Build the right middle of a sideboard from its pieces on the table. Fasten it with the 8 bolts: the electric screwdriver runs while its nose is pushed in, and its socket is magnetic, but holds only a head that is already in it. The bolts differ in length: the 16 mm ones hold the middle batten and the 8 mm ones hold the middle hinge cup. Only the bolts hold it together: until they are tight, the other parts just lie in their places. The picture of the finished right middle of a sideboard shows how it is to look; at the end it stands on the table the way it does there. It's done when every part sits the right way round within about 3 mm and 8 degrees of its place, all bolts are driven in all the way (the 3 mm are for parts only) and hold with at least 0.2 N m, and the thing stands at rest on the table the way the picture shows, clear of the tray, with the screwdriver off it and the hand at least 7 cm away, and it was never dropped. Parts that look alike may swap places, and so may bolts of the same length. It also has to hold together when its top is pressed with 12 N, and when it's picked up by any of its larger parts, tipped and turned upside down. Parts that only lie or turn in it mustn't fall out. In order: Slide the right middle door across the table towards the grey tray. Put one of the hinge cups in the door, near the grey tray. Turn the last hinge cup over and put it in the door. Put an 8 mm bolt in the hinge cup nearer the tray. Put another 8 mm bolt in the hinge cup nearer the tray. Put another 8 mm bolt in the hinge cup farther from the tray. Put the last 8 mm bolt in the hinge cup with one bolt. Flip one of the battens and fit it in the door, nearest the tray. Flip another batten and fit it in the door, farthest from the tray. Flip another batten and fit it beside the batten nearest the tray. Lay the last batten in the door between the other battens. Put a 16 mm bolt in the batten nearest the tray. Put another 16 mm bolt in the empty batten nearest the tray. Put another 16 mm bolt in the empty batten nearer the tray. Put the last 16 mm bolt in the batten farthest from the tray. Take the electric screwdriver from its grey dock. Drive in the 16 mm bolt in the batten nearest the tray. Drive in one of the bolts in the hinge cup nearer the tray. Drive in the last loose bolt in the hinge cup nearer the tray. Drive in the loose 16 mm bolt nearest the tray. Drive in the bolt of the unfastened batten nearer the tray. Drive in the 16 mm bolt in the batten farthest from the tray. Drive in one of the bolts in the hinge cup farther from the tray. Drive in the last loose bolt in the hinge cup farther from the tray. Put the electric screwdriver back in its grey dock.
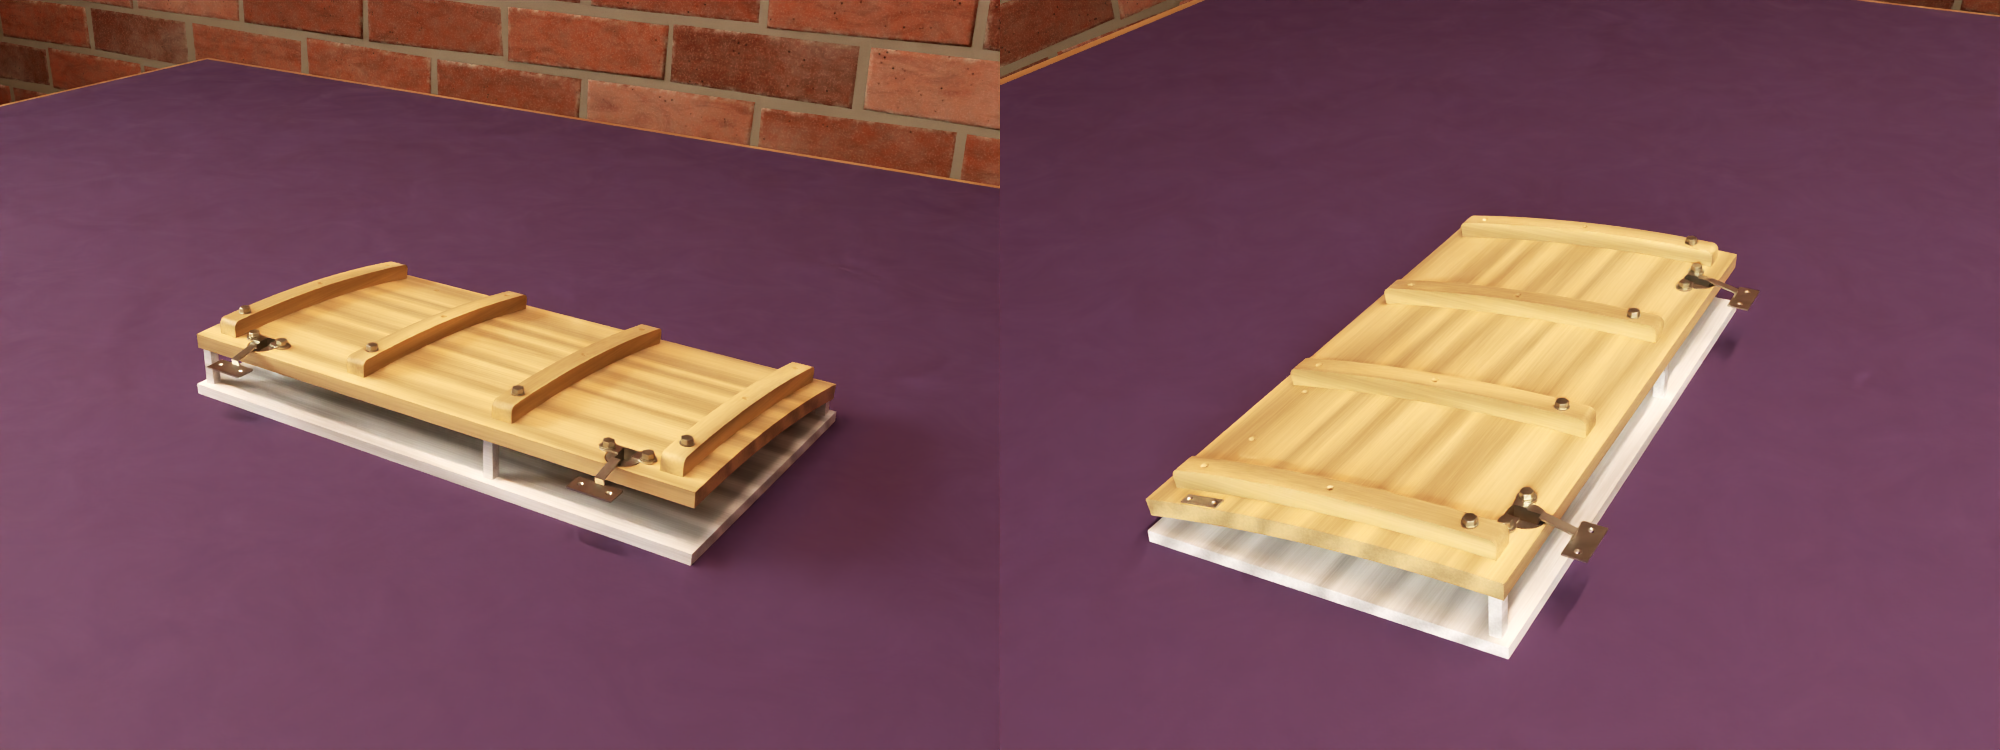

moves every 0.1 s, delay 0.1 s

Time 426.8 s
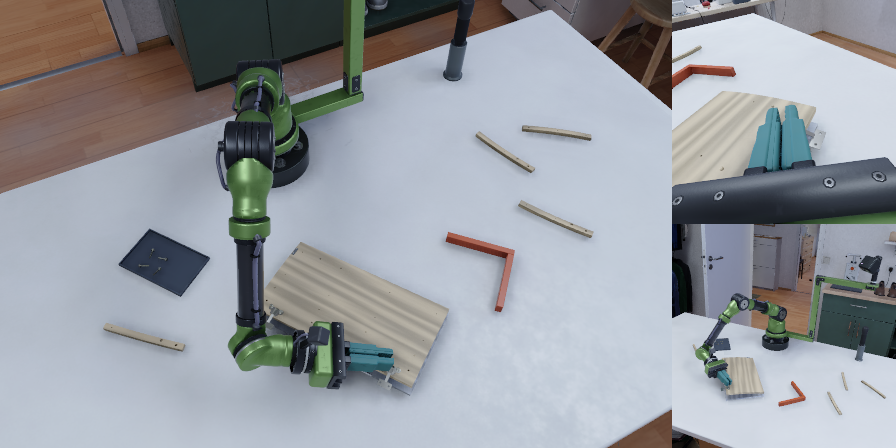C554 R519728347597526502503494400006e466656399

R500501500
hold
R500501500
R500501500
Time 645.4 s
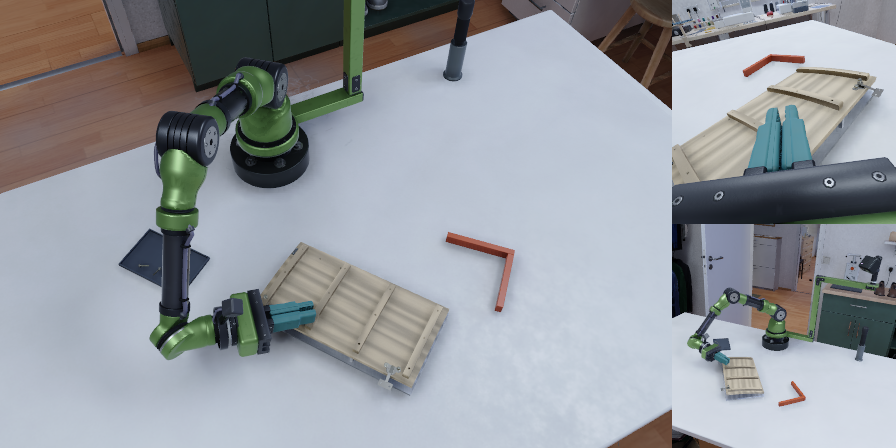C554 R487722366594517528528498404006e443655402

R500503500
R500503500
hold
hold
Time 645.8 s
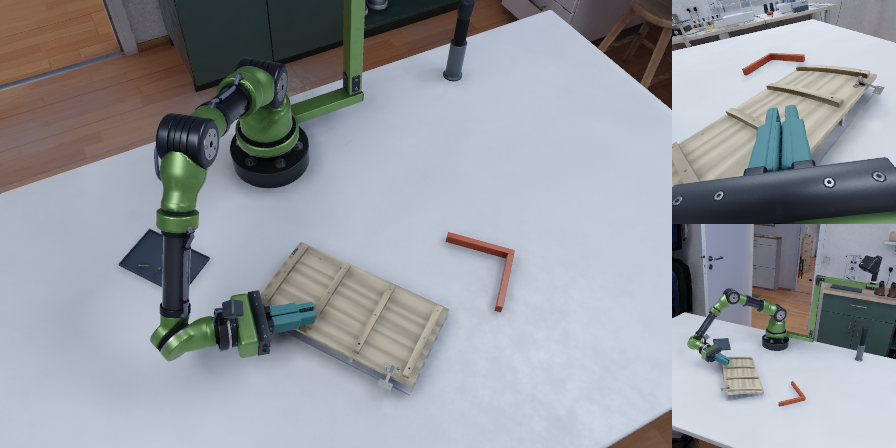C554 R487724366594517528528498404006e443656402

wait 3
R500501500
R500502500
R500504500
R500504500
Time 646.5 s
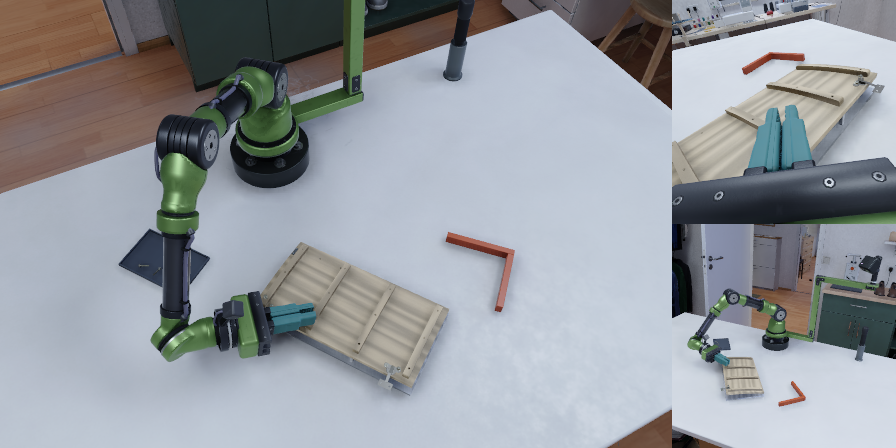C554 R487724366594517528528498404006e443657401

R500504500
hold
R501502500
hold
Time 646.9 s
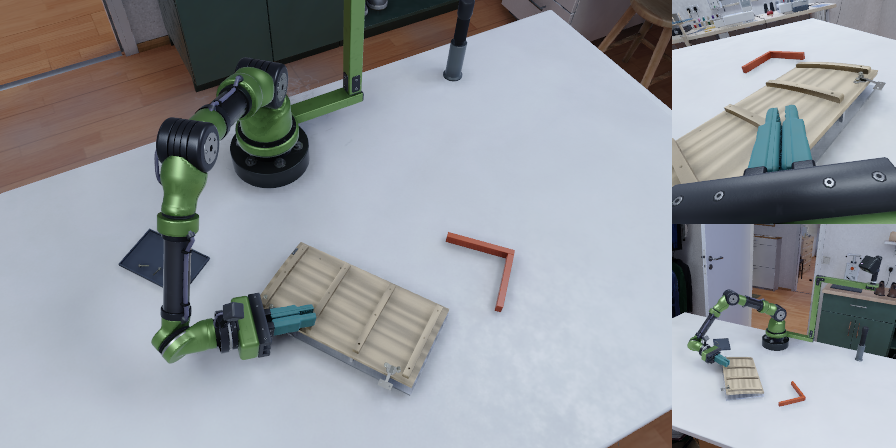C554 R487725366595517528528499404006e443657401

hold
R501501499
R500501499
hold
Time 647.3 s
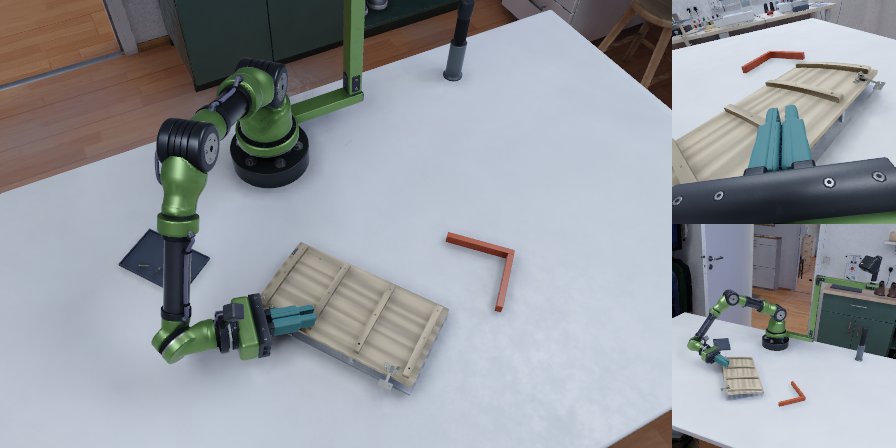C554 R487725366594517528529499404006e443658401

R499501500
R499501501
R500501501
hold
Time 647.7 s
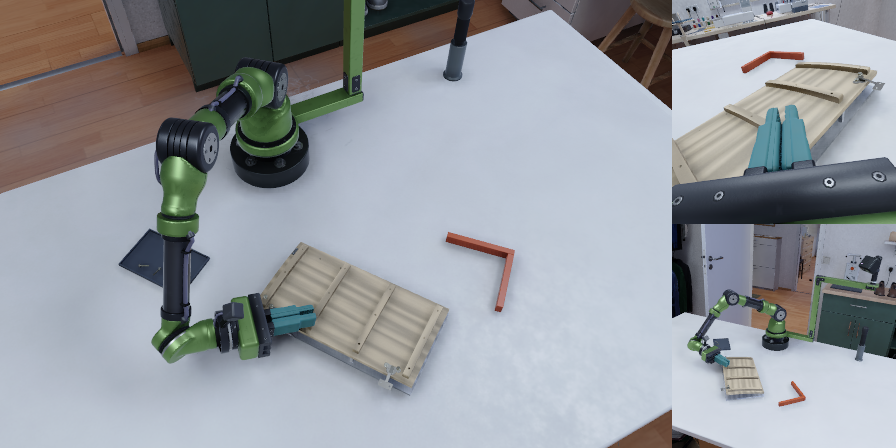C554 R487725366595517527528498404006e443657401

hold
R500501500
hold
hold
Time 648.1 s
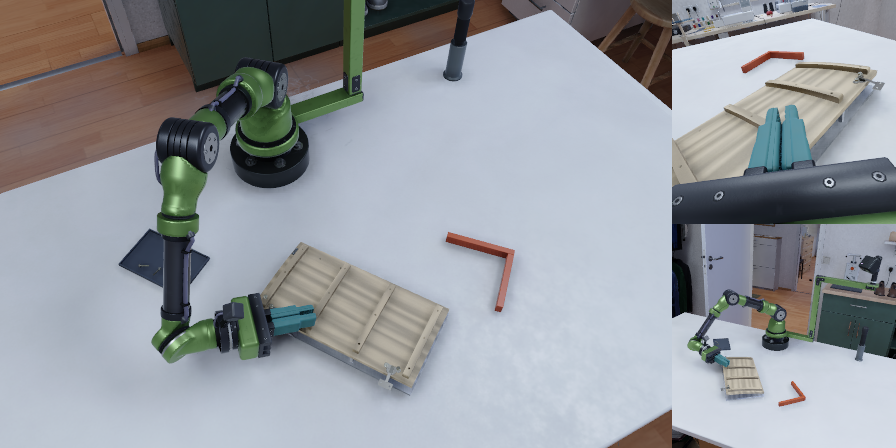C554 R487725366595517528528498404006e443657401

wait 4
R500501500500500501514
R500501500500500501505
hold
hold
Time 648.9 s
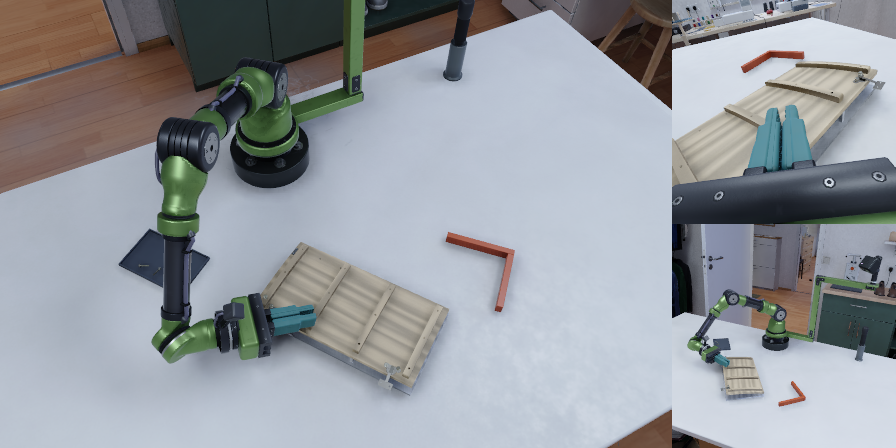C554 R487726366594518528528499404019e443657401

hold
hold
R500499500
R500496500
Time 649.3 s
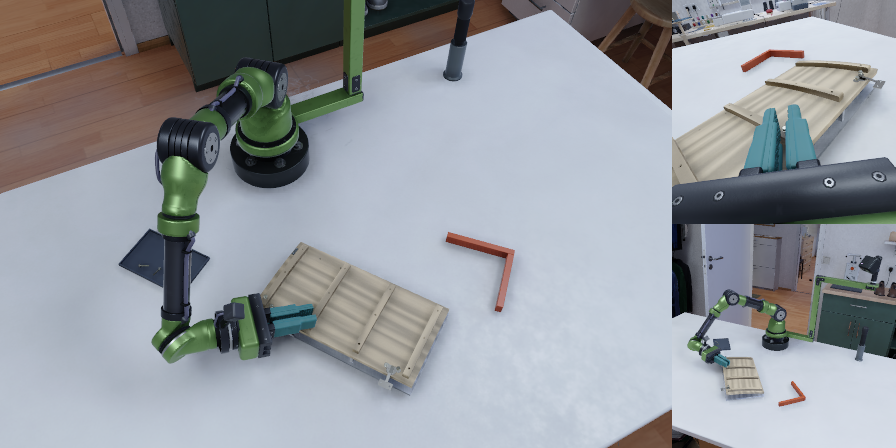C554 R487725366594518528528499404011e443657401

R500494500500500500515
R500493500
R500493500
R500495500
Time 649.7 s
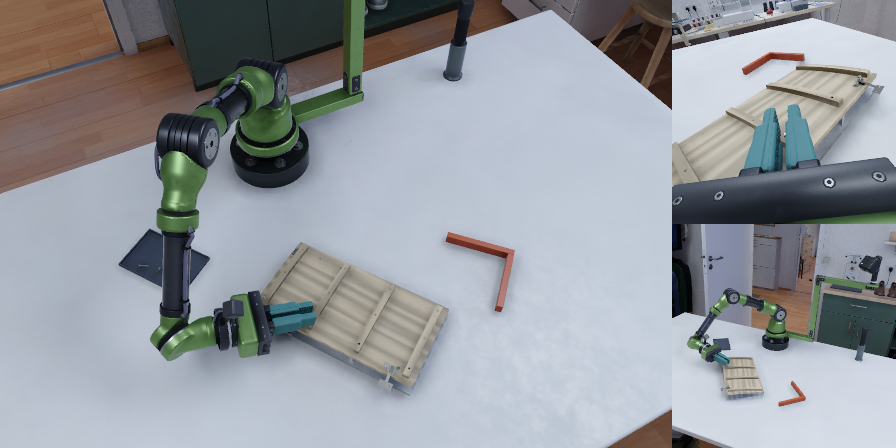C554 R487723366594518528528499404016e443655402

hold
hold
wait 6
Re485502503
hold
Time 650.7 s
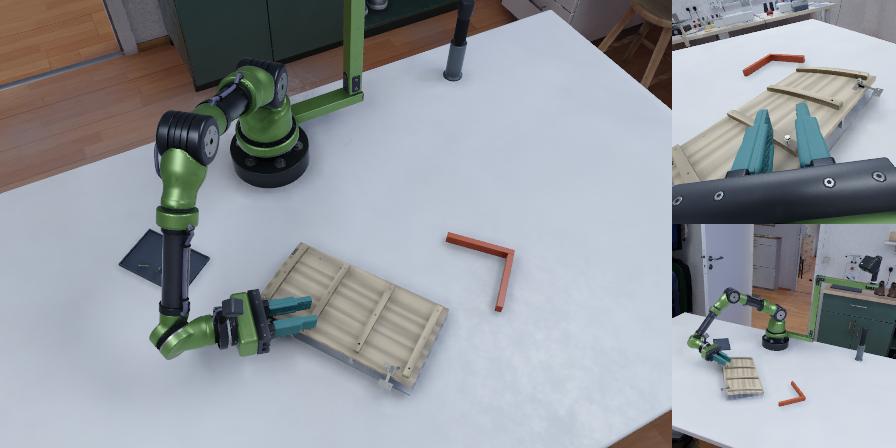C554 R487722366594518528529499404026e440655403

hold
hold
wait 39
R498499501
R495496504499499503500
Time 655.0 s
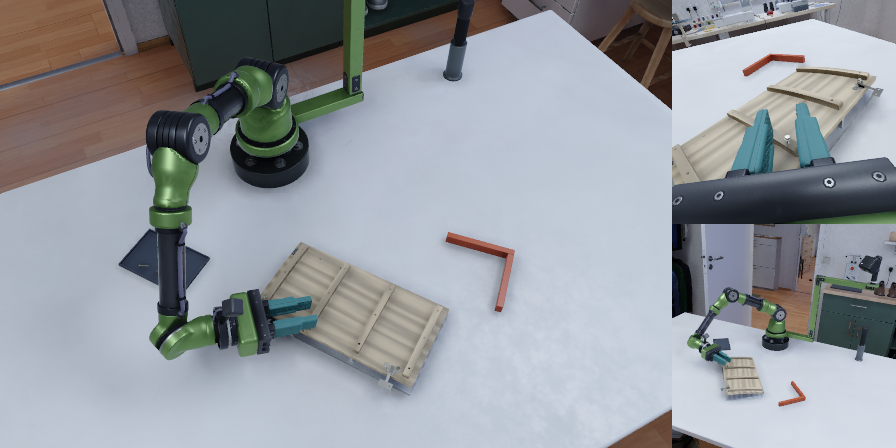C554 R487722366594518528528499404026e439655403

R488493508497497507500
R479492513495494512500
R470494517493492516504
R461498521491490520500
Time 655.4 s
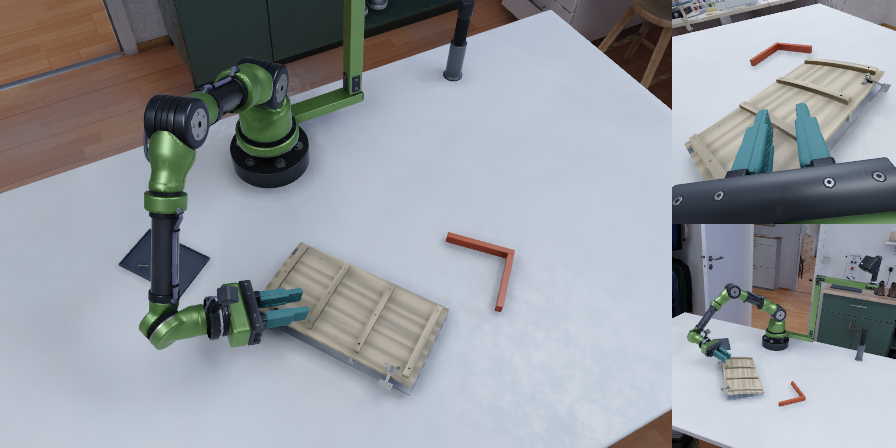C554 R480719371589533532535498406026e440645409

R455501523489489523500
R452504523488489524500
R451507523487488523500
R452509522486488523500
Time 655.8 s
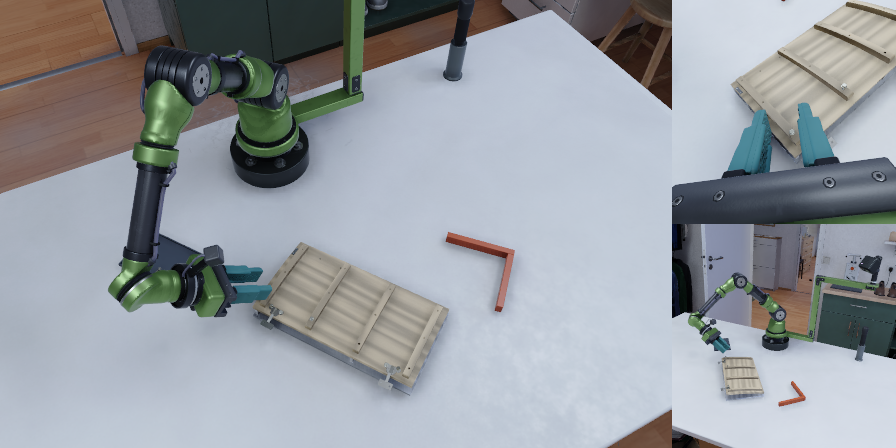C554 R460720381566566536550497413030e443632419

R452510522485488523500
R450510522484488522500
R450511521483489521500
R452512518483490520500
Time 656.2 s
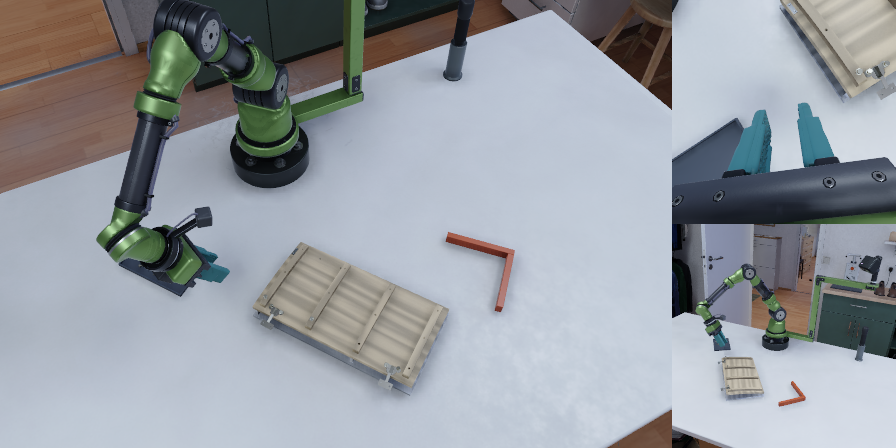C554 R438725391534591526565497424030e447622431

R456513516484490519500
R461515515485491516500
R468515513487493513500
R476514509490494510500
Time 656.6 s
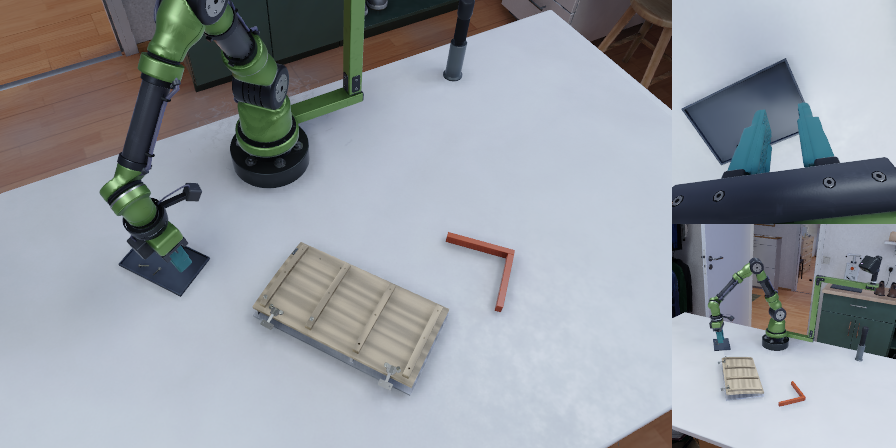C554 R420731398506600505576499435030e447617440

R484511506493496507500
R491508504496498504500
R496504502498499502500
R499502501
